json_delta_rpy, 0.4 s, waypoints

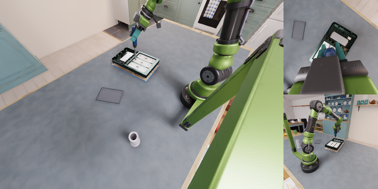R 475 25 218, 38 41 -83, 77 -64 3, 31. Camera 27 448 533, 36 -41 -84, -75 -67 0

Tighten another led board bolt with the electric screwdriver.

{"arm": {"position": {"x": 1.2, "y": -0.3, "z": 9.1}, "rotation": {"roll": -0.4, "pitch": 0.0, "yaw": 0.0}, "grip": 0.00}}
